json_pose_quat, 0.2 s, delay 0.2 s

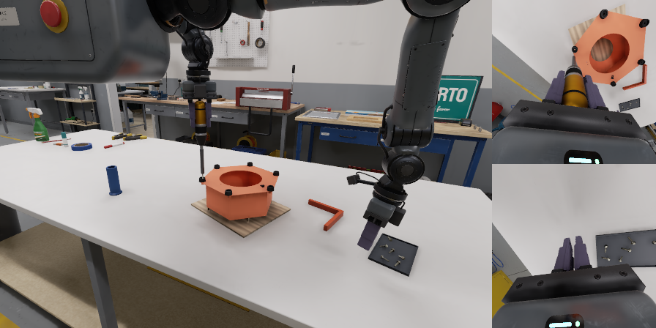R 150 -603 835, -5 21 -98, 89 -43 -14, 9. L 282 -115 1079, 0 0 -100, 47 -88 0, 35. Base. Camera -433 -428 1221, 92 21 -33, 23 -97 2
{"right": {"position": [0.150, -0.603, 0.835], "rotation": [0.103, -0.844, -0.526, -0.032], "gripper": 0.009}, "left": {"position": [0.282, -0.115, 1.079], "rotation": [0.000, 0.970, 0.242, 0.000], "gripper": 0.035}, "base": [0.000, 0.000, 0.000]}

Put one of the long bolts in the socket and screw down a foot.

{"right": {"position": [0.177, -0.678, 0.814], "rotation": [-0.005, -0.867, -0.499, 0.021], "gripper": 0.010}, "left": {"position": [0.282, -0.115, 1.081], "gripper": 0.000}}
